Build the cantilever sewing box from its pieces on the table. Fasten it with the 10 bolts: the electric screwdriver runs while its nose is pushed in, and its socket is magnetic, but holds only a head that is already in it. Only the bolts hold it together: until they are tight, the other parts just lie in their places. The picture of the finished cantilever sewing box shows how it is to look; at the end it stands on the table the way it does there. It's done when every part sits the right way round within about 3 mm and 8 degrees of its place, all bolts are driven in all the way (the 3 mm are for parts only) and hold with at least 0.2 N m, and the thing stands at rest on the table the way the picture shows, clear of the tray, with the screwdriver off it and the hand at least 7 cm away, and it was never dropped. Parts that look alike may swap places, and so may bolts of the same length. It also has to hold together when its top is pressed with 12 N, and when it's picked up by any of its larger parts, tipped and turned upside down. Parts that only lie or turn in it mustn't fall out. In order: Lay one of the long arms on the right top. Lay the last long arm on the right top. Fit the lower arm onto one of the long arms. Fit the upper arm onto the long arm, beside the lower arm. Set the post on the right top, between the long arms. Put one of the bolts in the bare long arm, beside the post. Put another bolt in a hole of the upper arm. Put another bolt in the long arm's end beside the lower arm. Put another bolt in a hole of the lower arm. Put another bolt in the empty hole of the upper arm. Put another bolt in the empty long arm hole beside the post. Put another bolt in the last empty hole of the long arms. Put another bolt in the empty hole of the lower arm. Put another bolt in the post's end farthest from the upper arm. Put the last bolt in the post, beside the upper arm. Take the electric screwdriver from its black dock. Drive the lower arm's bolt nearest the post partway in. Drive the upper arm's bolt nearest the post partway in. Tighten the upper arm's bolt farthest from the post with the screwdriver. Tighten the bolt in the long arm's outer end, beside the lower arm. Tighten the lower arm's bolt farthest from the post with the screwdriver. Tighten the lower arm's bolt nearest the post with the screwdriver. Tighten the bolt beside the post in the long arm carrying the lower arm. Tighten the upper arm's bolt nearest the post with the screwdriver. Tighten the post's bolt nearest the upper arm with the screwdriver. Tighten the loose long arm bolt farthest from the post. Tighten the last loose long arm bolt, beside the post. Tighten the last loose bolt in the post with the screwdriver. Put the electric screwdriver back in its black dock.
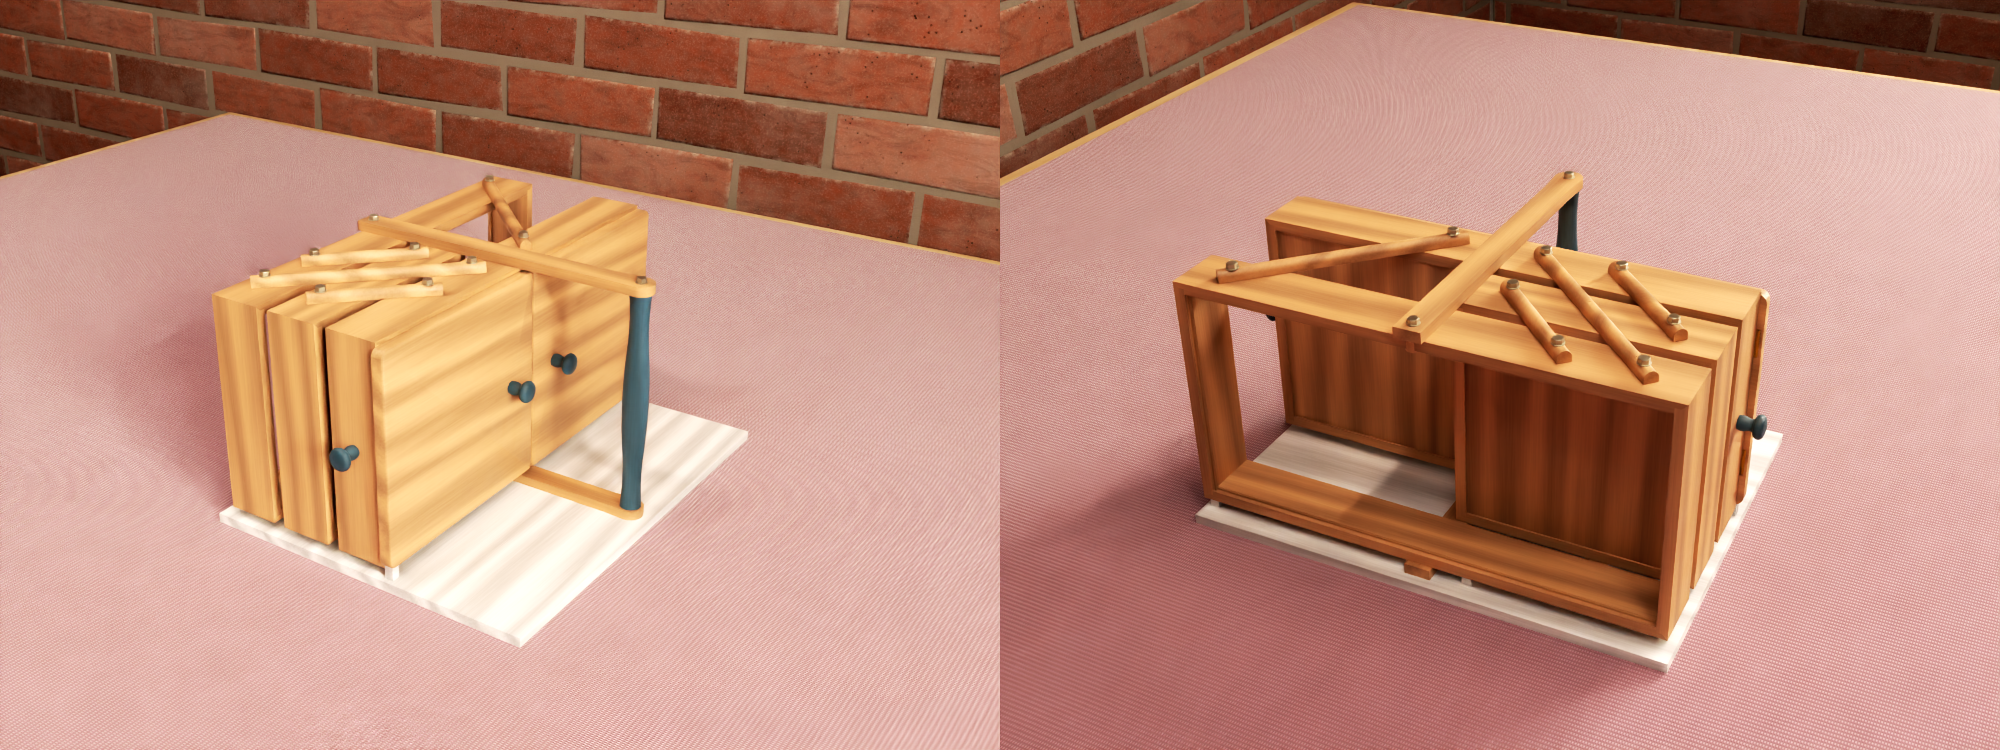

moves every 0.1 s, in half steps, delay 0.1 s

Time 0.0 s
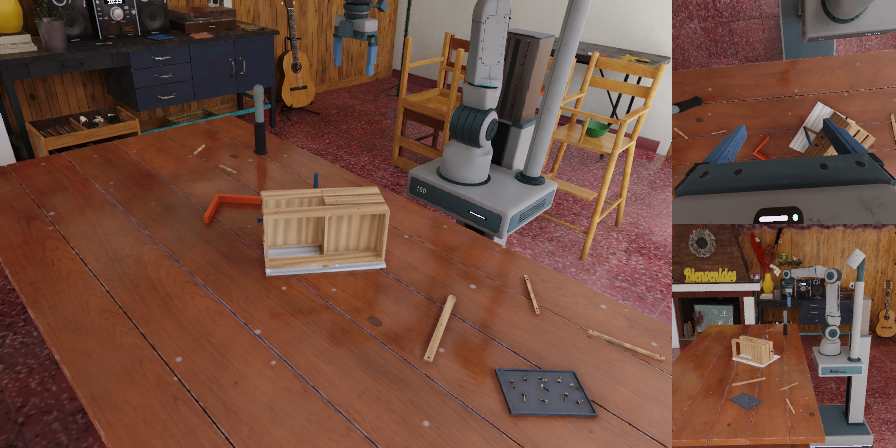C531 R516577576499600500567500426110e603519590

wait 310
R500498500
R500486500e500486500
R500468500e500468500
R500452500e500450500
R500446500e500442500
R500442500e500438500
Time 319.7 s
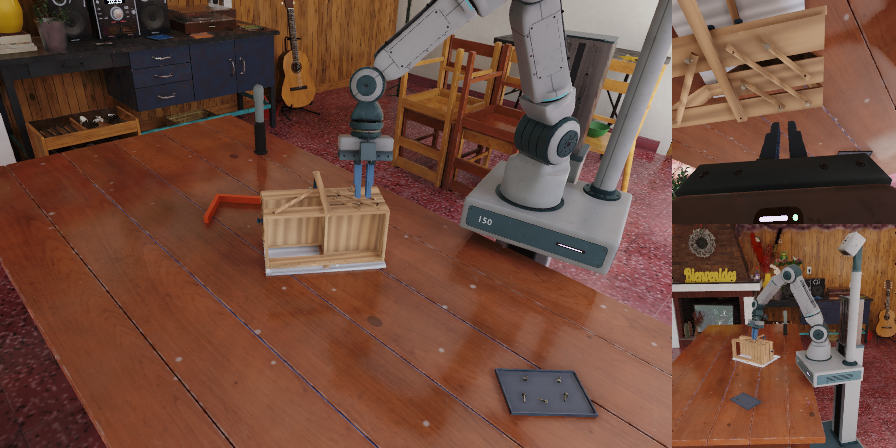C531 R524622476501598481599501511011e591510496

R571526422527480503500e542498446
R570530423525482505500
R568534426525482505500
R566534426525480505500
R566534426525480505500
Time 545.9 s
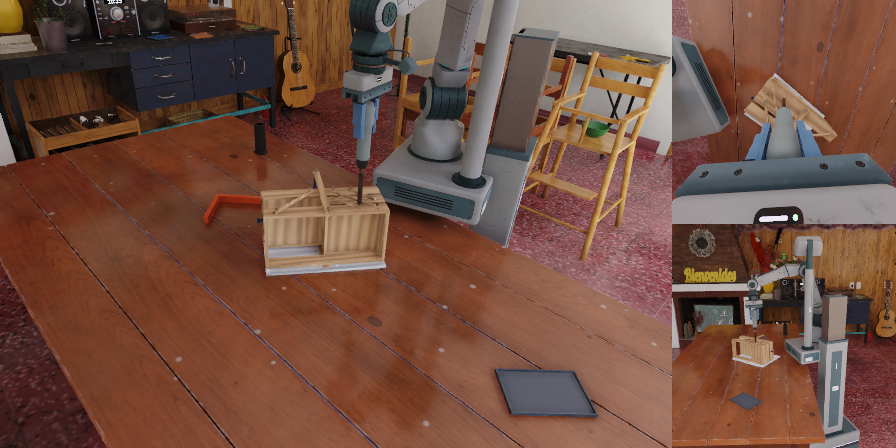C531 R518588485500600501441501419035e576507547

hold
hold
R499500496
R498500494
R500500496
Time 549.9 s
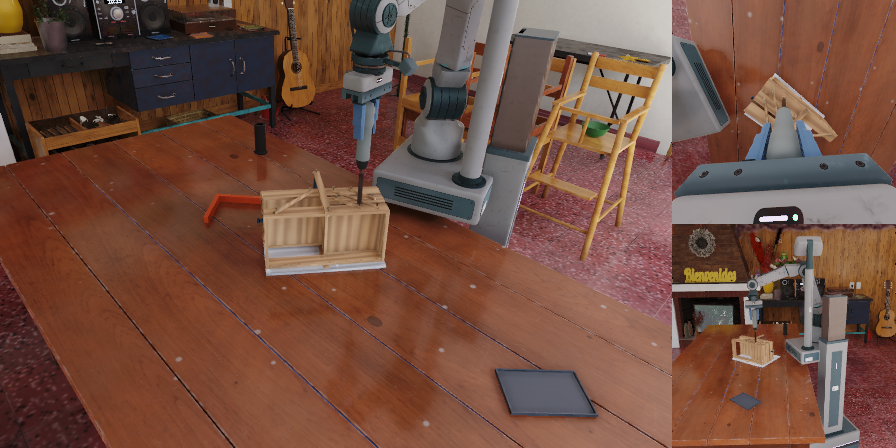C531 R518588485500600502441501419035e576507547

hold
hold
hold
hold
hold
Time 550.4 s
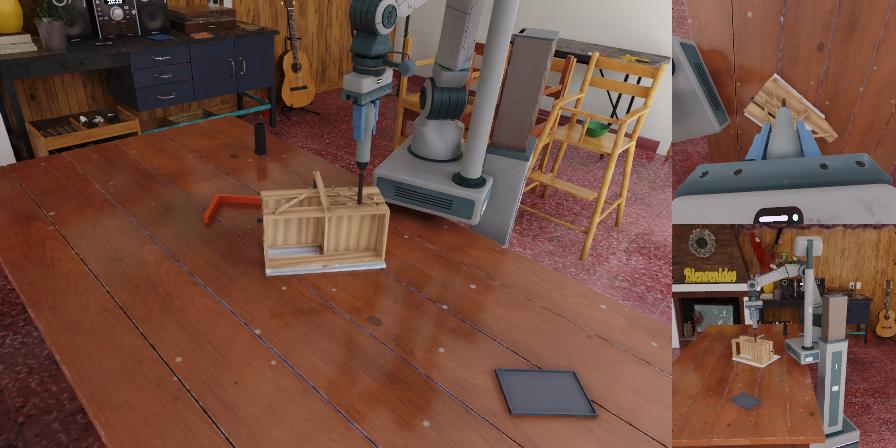C531 R518589485500600502441502419035e576507546

hold
R499502496
R499498496
R499494498
R499492498
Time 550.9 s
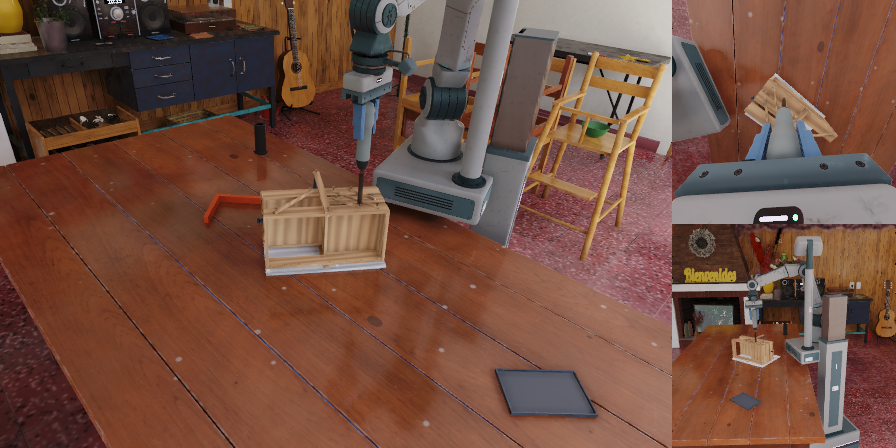C531 R518588485500600502441502419035e576507547

R499484498
R501476502
R500470504
R495470504
R495478504
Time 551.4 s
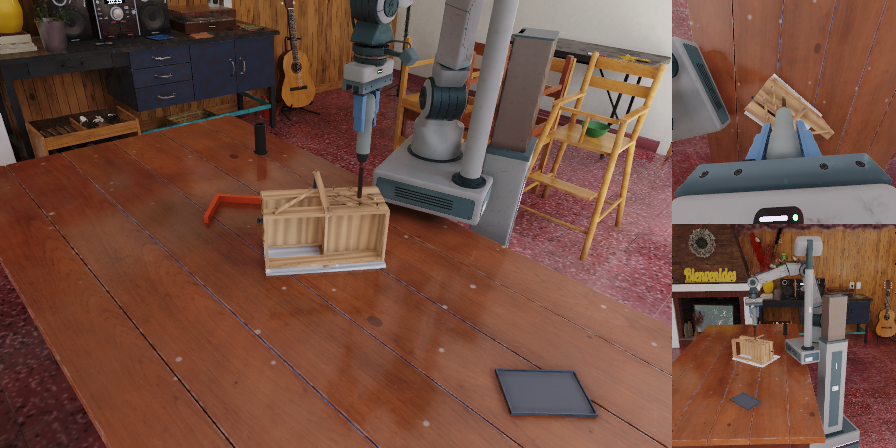C531 R518583485500600500441500419035e576506549

hold
hold
hold
R500498500
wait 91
R504504505
R507510508
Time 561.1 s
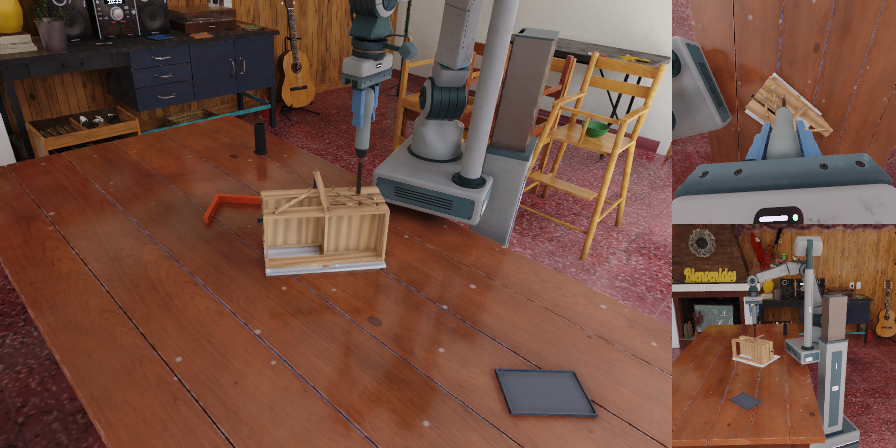C531 R518582485500600500441500419035e576506550

R513516512
R513516512
R511516511
R507514506
R503512503
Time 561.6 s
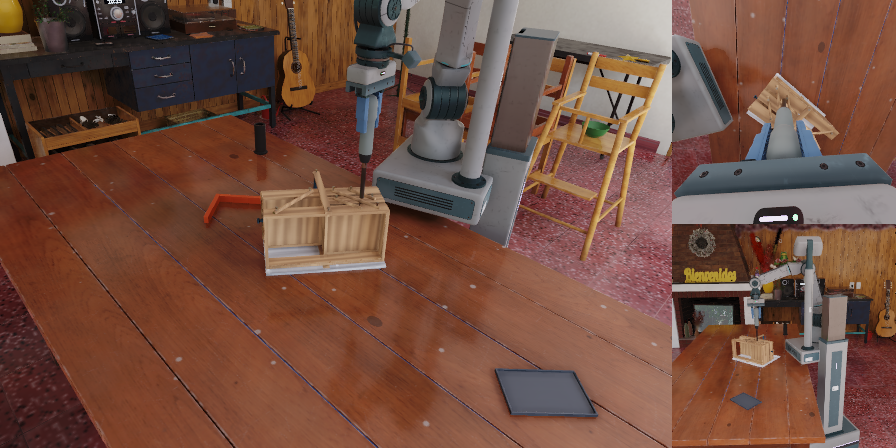C531 R520587488500600500441500419035e576505552

R502510499
R500508500
R500508500
hold
R499500498
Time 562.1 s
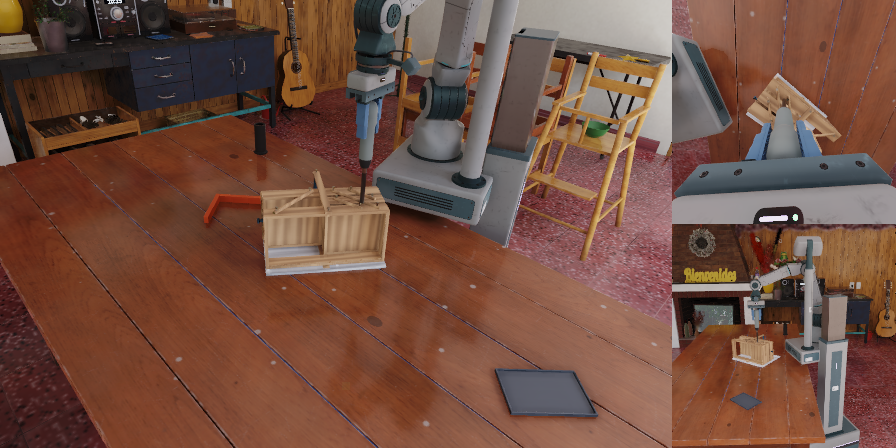C531 R520589488500600500441500419035e576505551

hold
R497496499
R497496499
hold
R499498498
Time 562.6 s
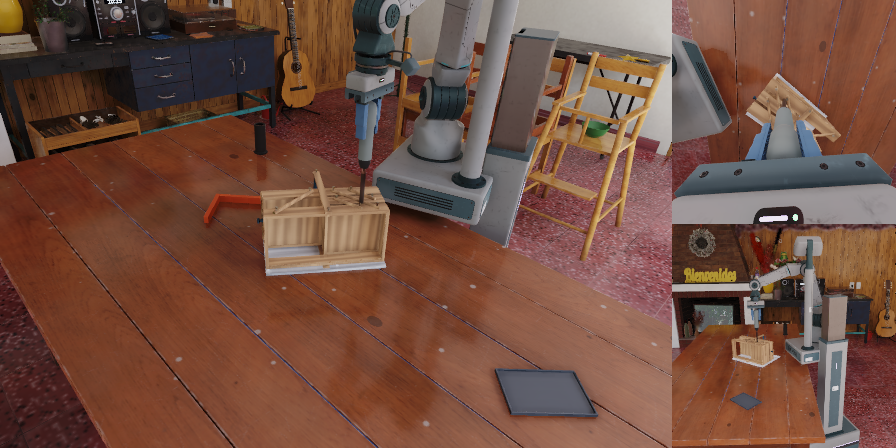C531 R520589487500600501441501419035e576506550

hold
hold
hold
hold
hold
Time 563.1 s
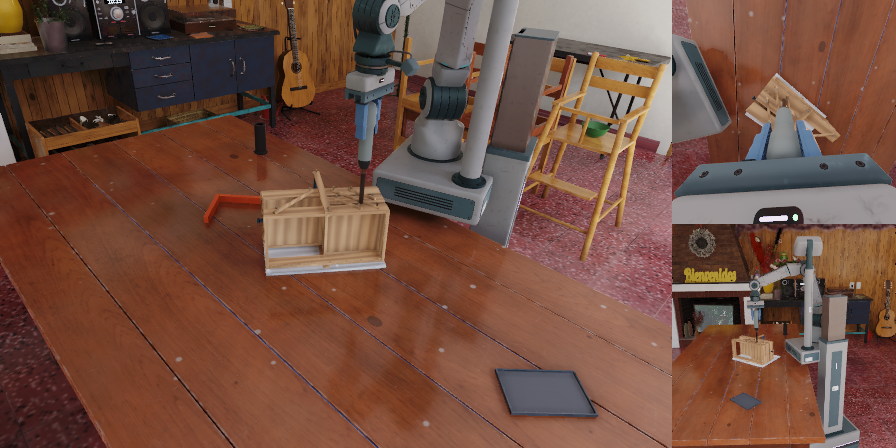C531 R519589487500600500441500419035e576506550

hold
hold
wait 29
R501490502
R501484502
R500480500
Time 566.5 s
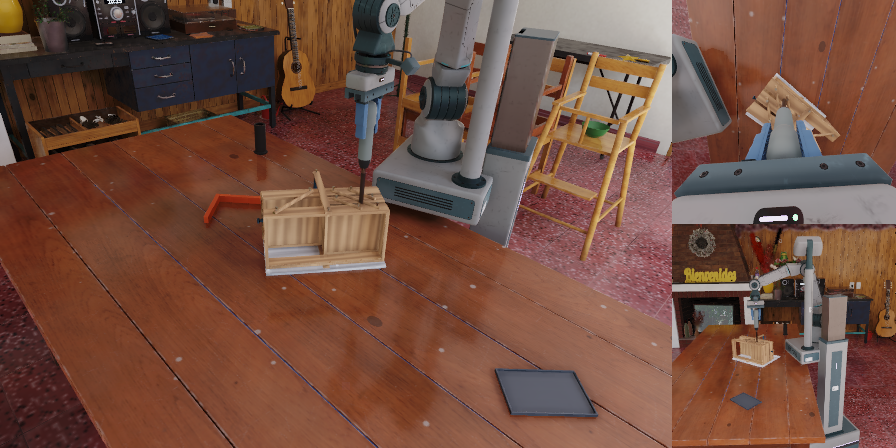C531 R519588487500600500441500419035e576505551

R499480498
R495480493
R491480493
R490482491
R491484493
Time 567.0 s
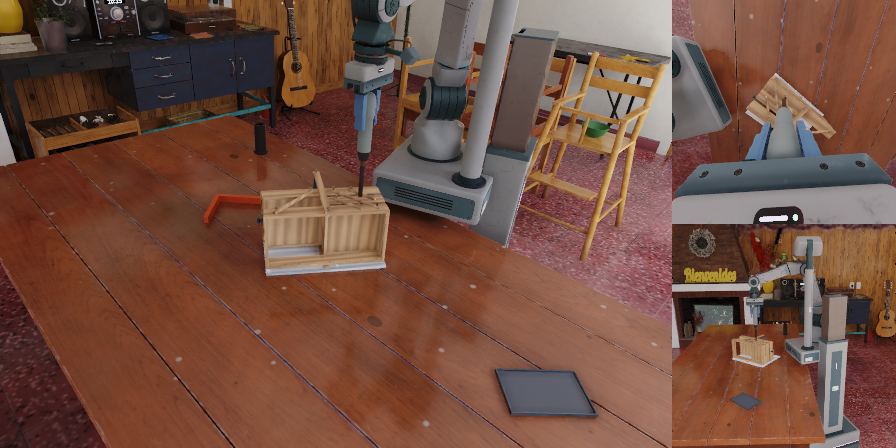C531 R518583486500600500441500419035e576506550

hold
hold
hold
hold
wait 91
R500500500500484500500
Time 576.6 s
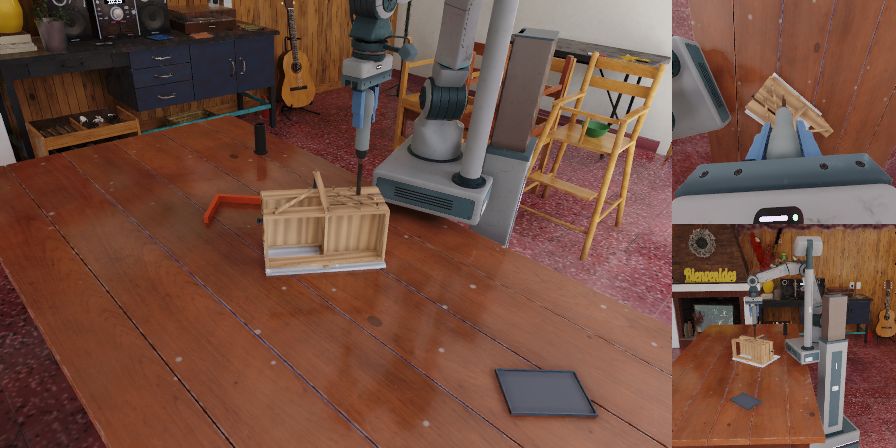C531 R517582485500600500441500419035e575506550

R504508499500440500500
R504516500500402500500
R504516500500384500500
R503512501500382500500
R502508499500382500500
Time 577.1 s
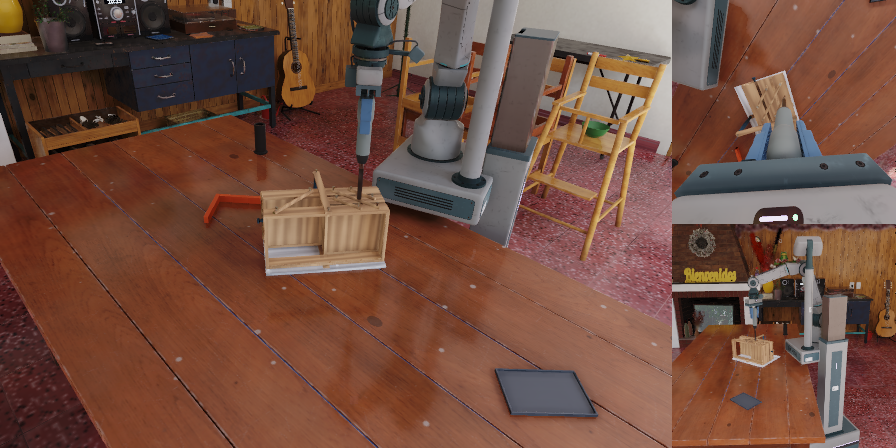C531 R518586485499600500515500401035e573506551

R500504500500398500500e494500502
R500502500500442500500
R501500502500480500500
R501500502
R500500500
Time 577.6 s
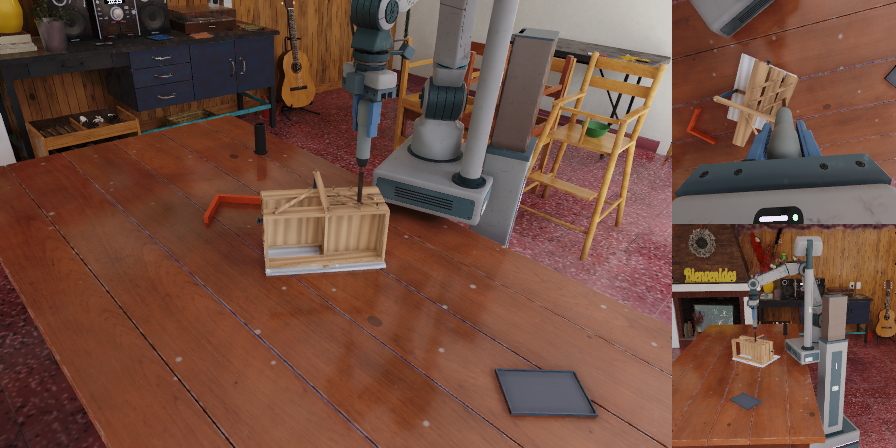C531 R518587485499600500558500419035e572506552

R502500499
hold
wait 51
R498498501
R498500501
hold
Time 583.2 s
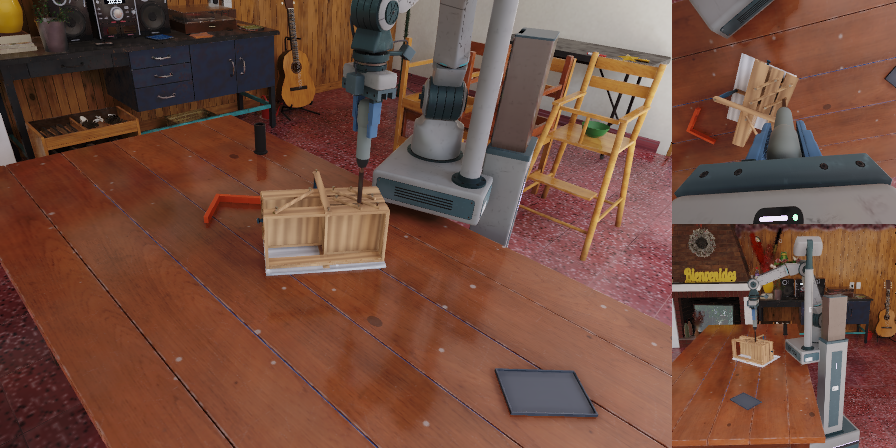C531 R518587485499600500558500418035e572506551

hold
R502498499
R499498498
hold
R499498498
hold
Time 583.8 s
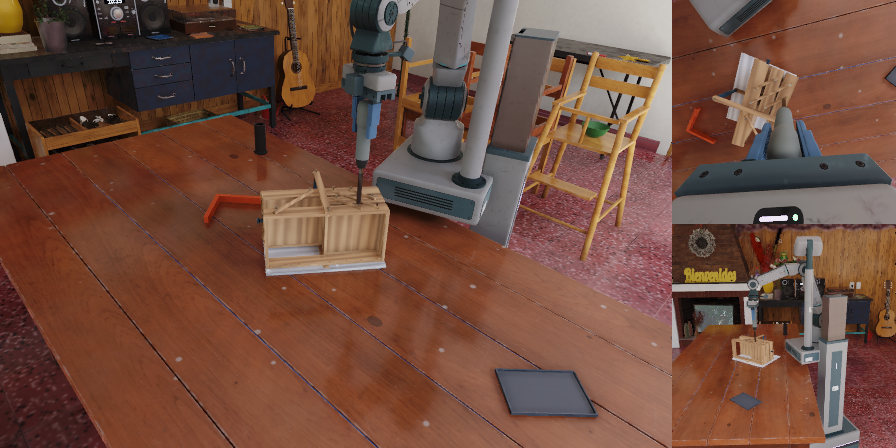C531 R518587484499600500558500419035e572506551

hold
hold
hold
hold
hold
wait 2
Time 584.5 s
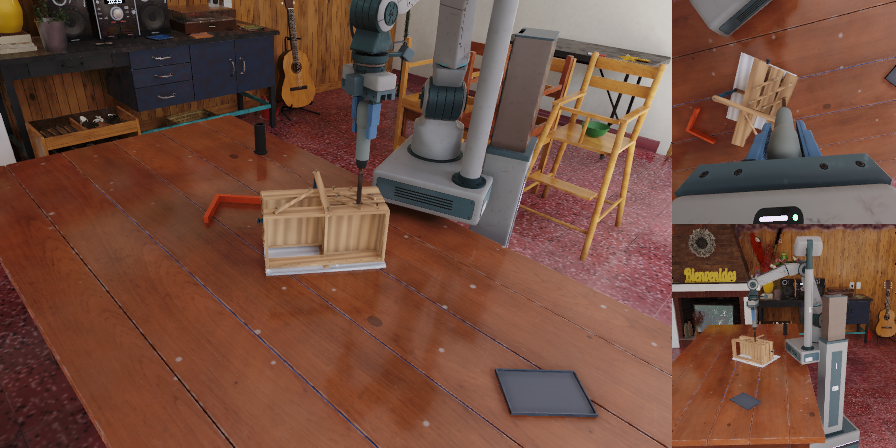C531 R518587484499600500558500418035e572506551

hold
hold
hold
hold
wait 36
R501498502
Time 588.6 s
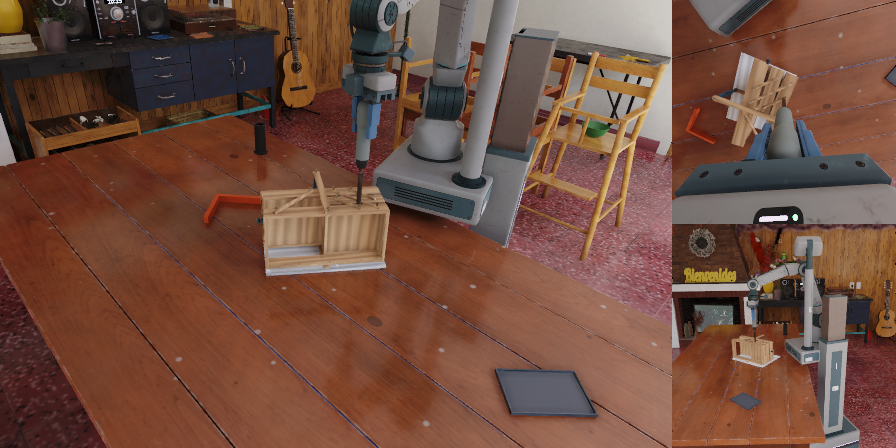C531 R518587484499600500558500418035e572506551

R501498504
R502496506
hold
hold
R501498502
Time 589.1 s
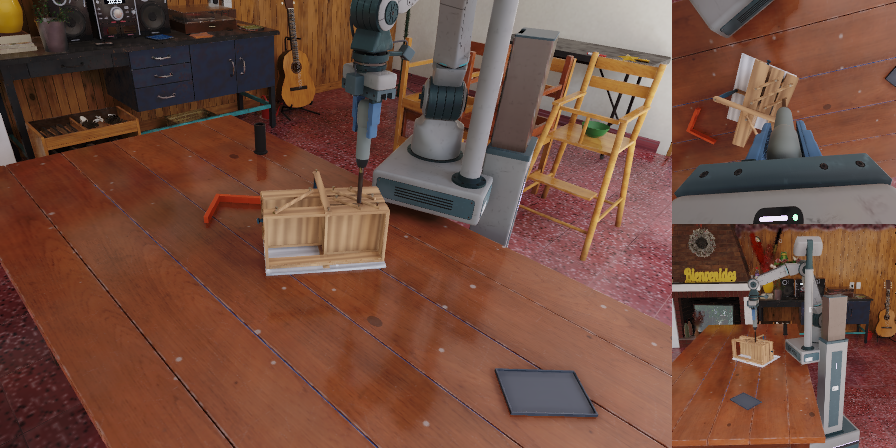C531 R518587485499600500558500418035e572506552

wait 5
R500498500
R499498498
hold
hold
hold
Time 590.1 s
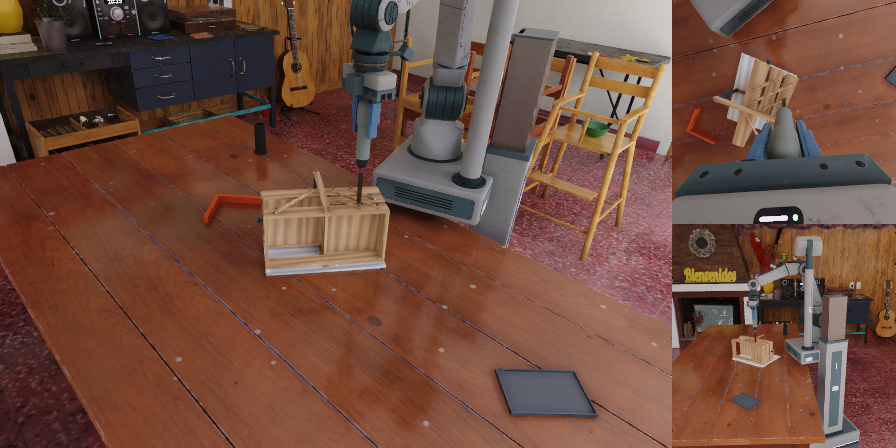C531 R518587485499600500558500418035e572506551

hold
hold
hold
hold
hold
hold
hold
R501496502
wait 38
R500500500
R500502500
hold
hold
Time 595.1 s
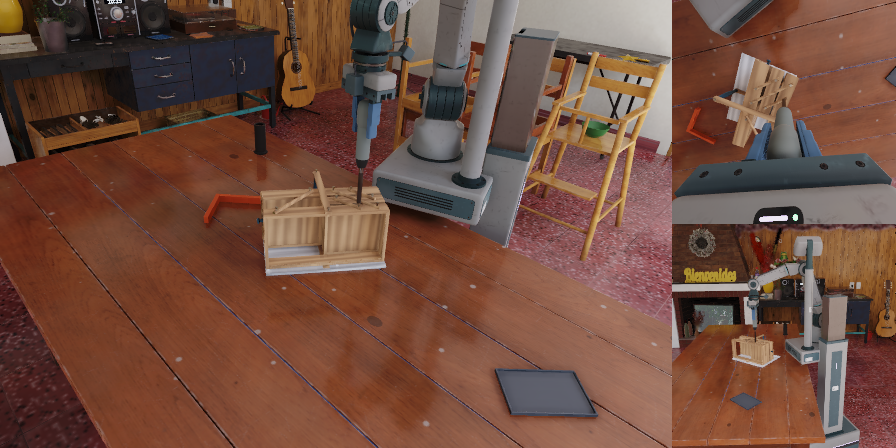C531 R518588485499600500558500419035e572506551

hold
hold
hold
hold
hold
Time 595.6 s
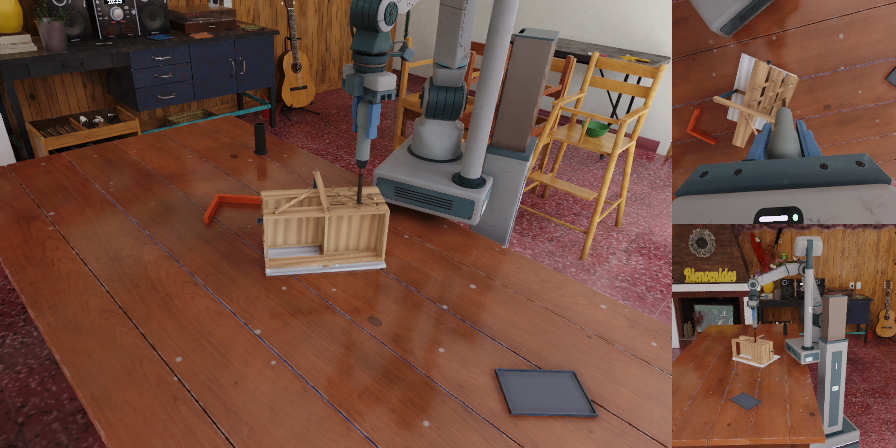C531 R518588485499600500558500418035e572506551

hold
hold
hold
hold
hold
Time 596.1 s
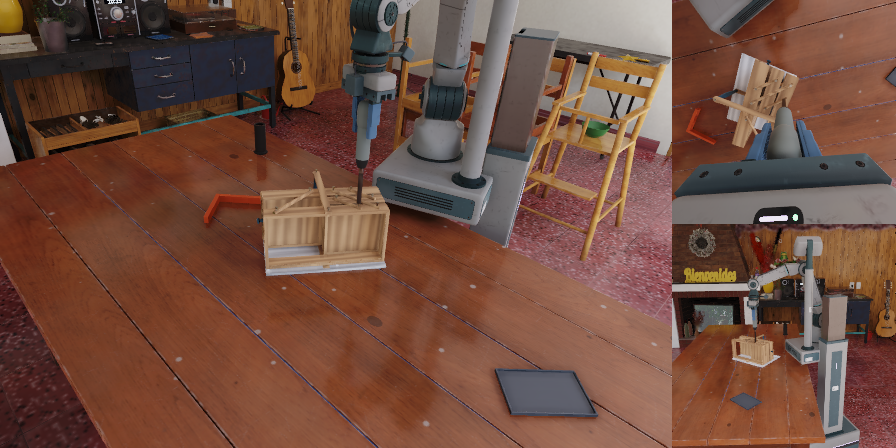C531 R518588485499600500558500418035e572506551

hold
hold
hold
hold
hold
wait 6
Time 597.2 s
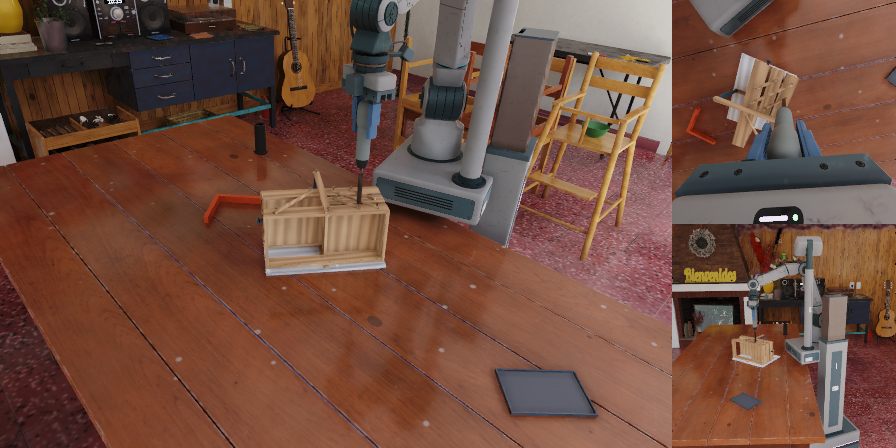C531 R518588485499600500558500418035e572506551

hold
hold
hold
hold
hold
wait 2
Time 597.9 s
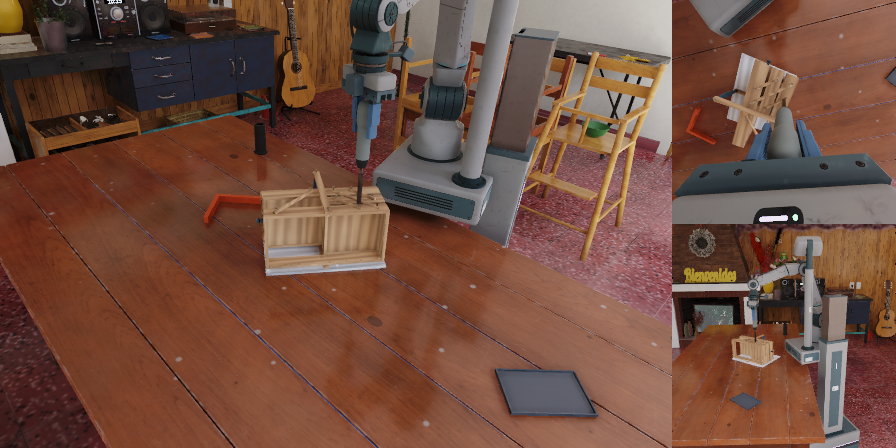C531 R518588485499600500558500418035e572506551

hold
hold
hold
hold
hold
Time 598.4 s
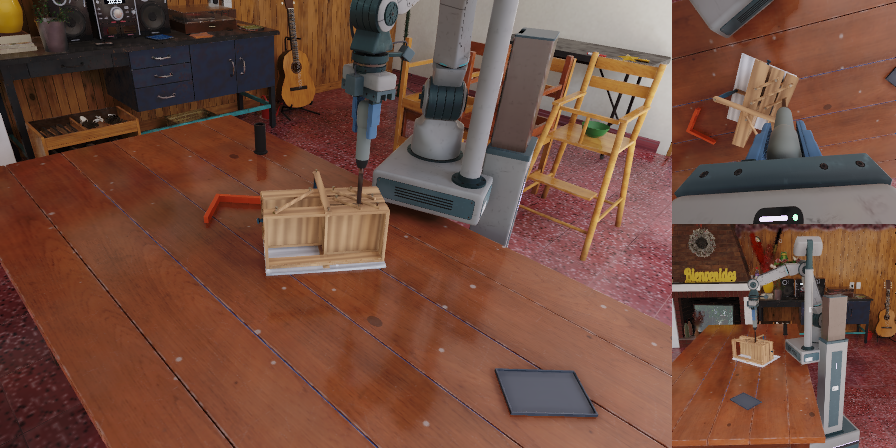C531 R518588485499600500558500418035e572506551

hold
hold
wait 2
R500500500
hold
R499500498
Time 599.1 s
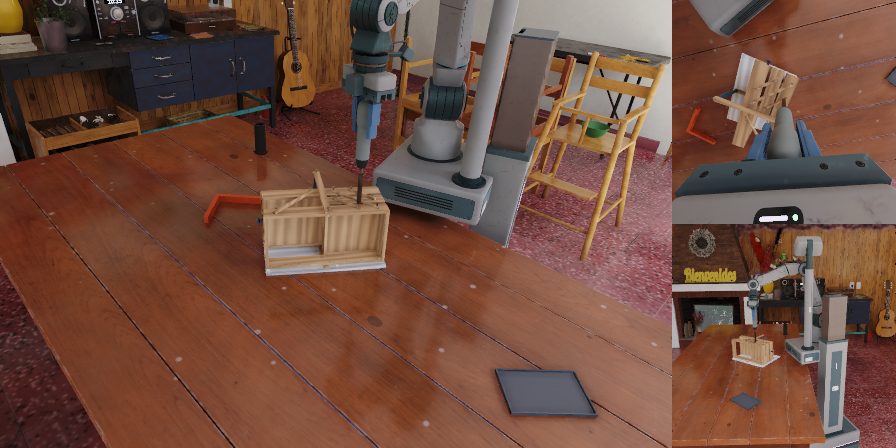C531 R518588485499600500558500418035e572506551

R500500496
hold
hold
hold
hold
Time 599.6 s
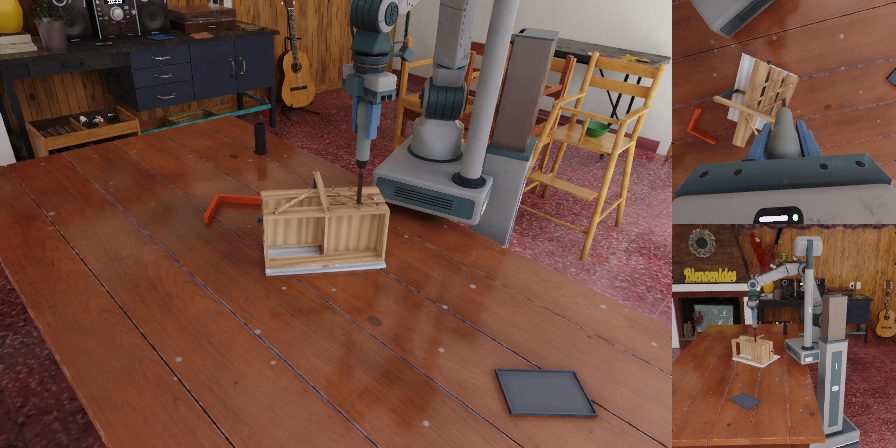C531 R518588484499600501558501418035e572506551

hold
hold
hold
hold
hold
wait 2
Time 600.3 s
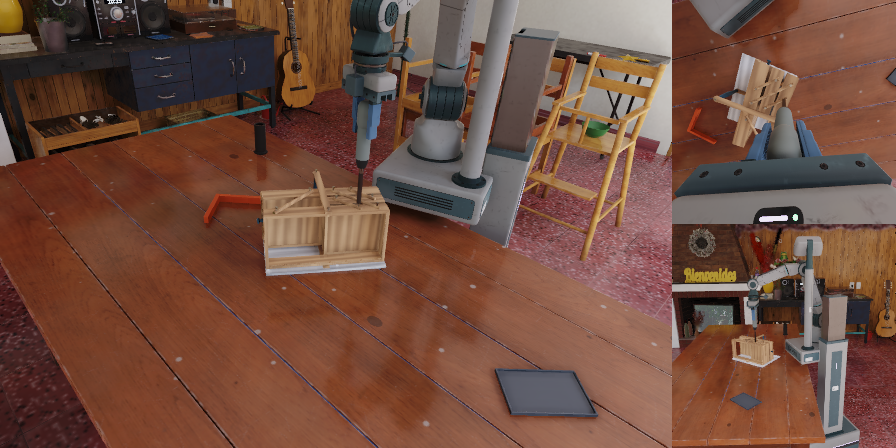C531 R518588484499600501558501418035e572506551

hold
hold
hold
hold
hold
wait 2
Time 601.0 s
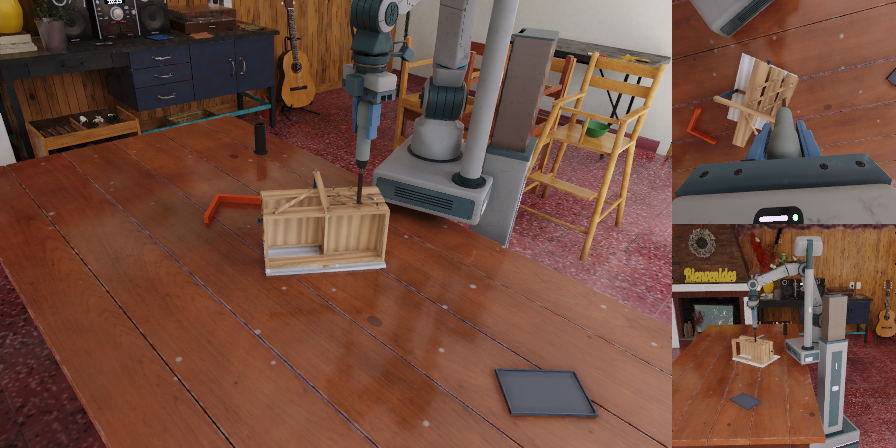C531 R518588484499600501558501418035e572506551

hold
hold
hold
hold
hold
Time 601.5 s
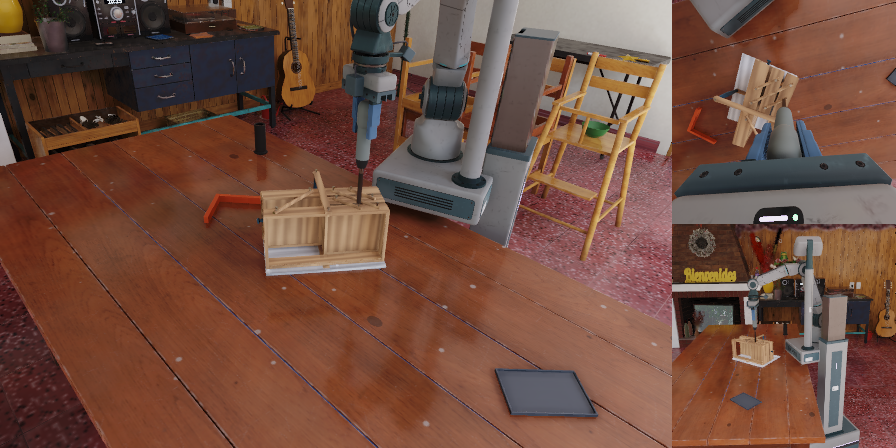C531 R518588484499600501558501418035e572506551

hold
hold
hold
hold
hold
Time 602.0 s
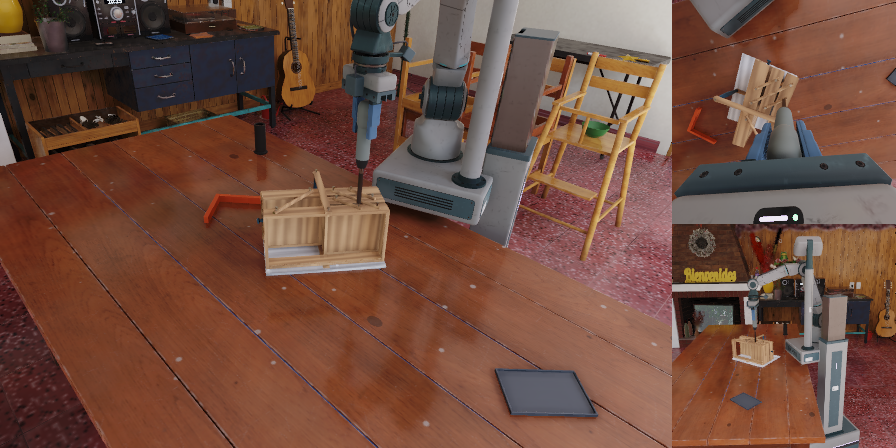C531 R518588484499600501558501418035e572506551

hold
hold
hold
hold
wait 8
R499500498498516501500
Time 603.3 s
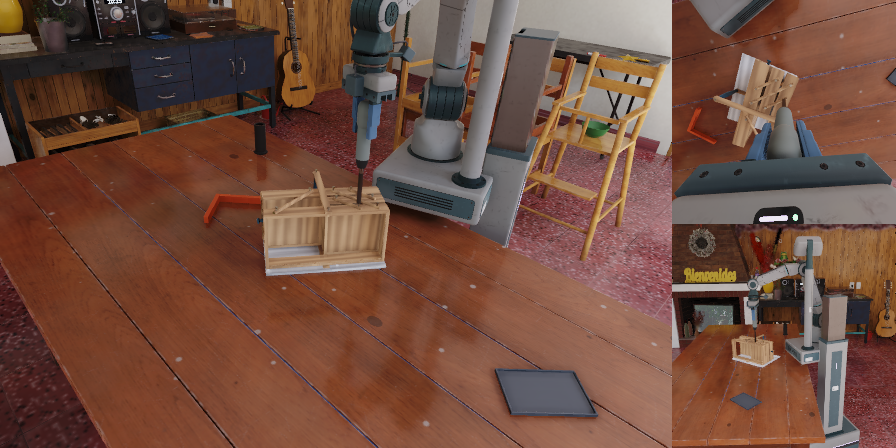C531 R518588484499600501558501418035e572506551

R500500500498560501500
R500500500498598501500
R500500500498616501500e514502493
R500498500498618501500
R501498502500618500500
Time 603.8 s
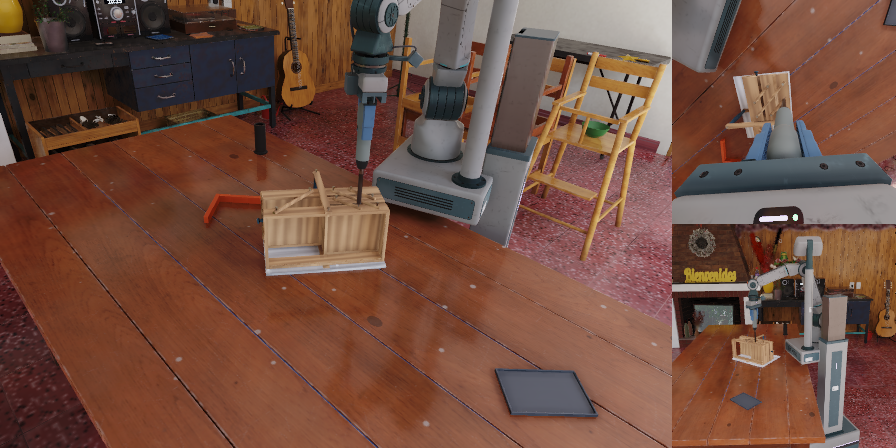C531 R518588484499600500494500400035e574506549

R501498502500602500500
R499498503500560500500
R501498502500520500500
hold
hold
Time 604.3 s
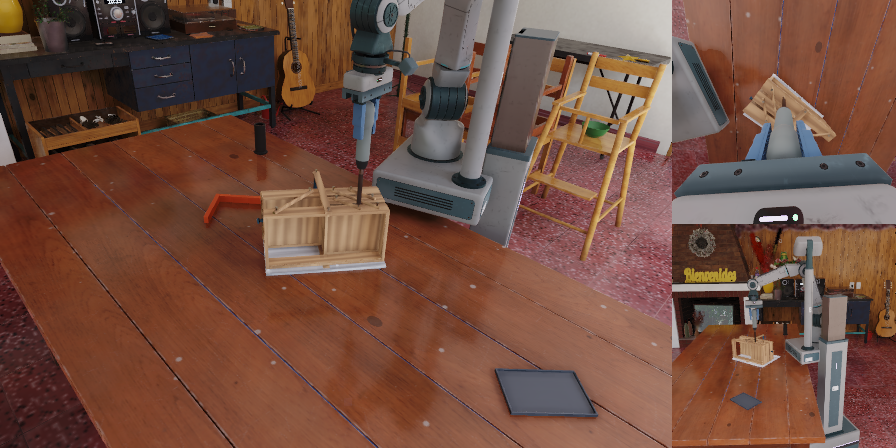C531 R518588485500600500441500420035e575507548

hold
hold
hold
hold
hold
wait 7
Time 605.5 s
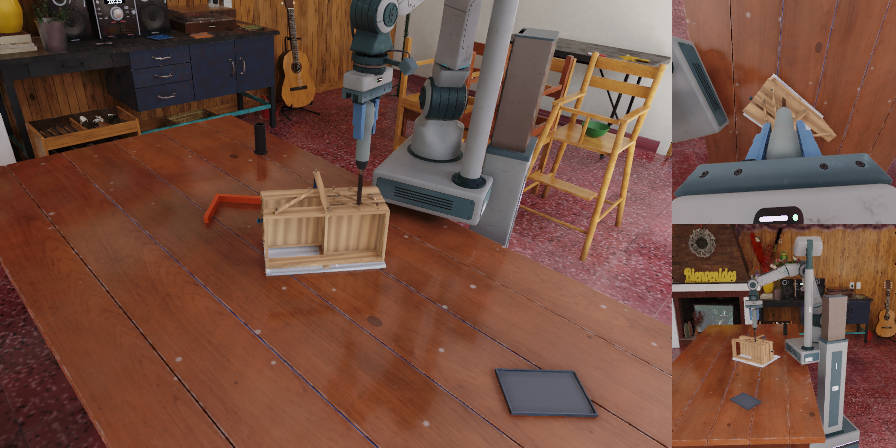C531 R518588485500600500441500419035e575507548

hold
hold
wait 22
R500500500
R500504500
R500508500
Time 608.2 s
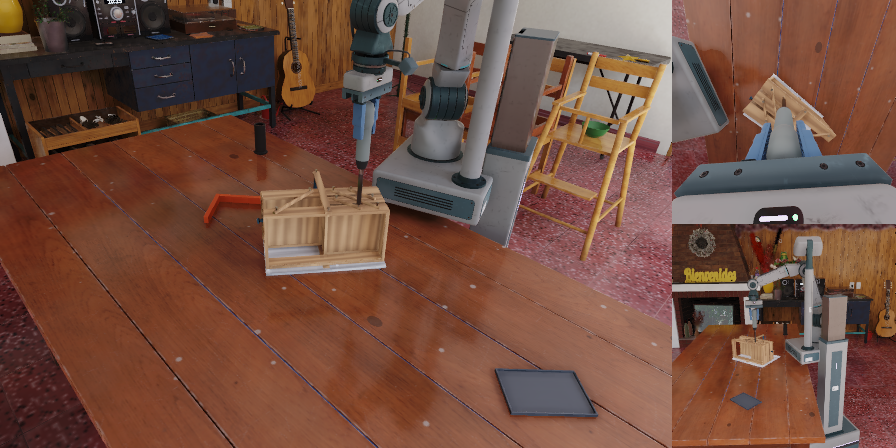C531 R518588485500600500441500419035e575507548

R501510502
hold
hold
R500506500
hold
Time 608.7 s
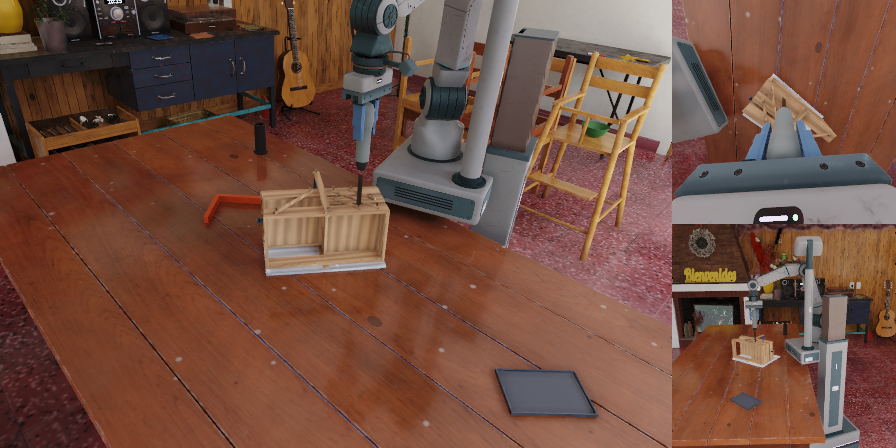C531 R518589485499600500441500419035e575507548

hold
hold
hold
hold
hold
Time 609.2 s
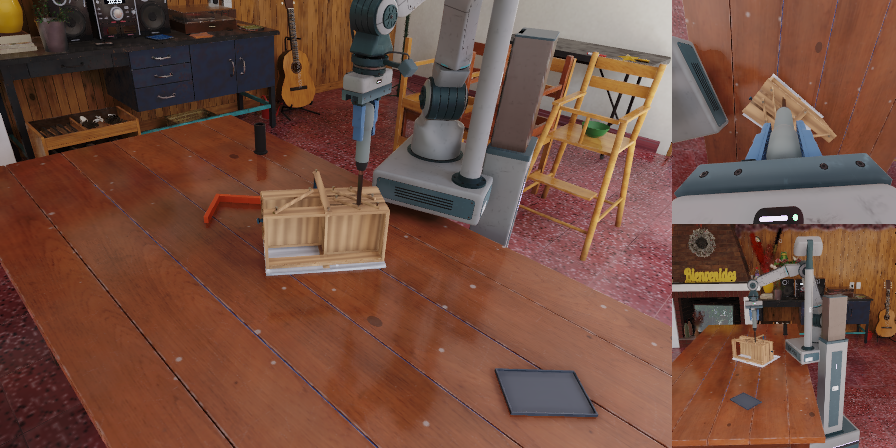C531 R518589485500600500441500419035e575507548

R500506500
hold
hold
hold
hold
